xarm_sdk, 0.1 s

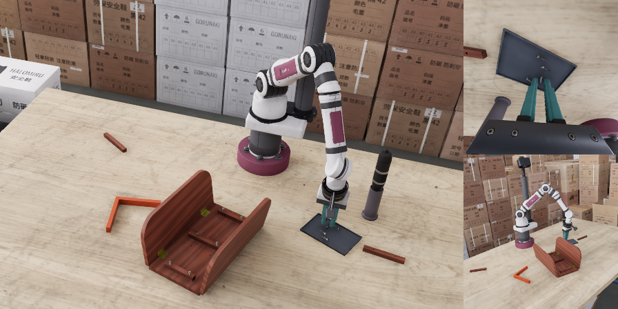R 260 244 29, -24 2 -97, -7 -100 0, 13. Camera 1606 226 1195, -79 -16 -59, -25 97 7
arm.set_servo_cartesian([260.1, 244.3, 28.6, -179.8, 14.2, -3.8])
arm.set_gripper_position(139)

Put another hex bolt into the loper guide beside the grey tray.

arm.set_servo_cartesian([260.5, 244.2, 20.6, -179.7, 14.1, -3.7])
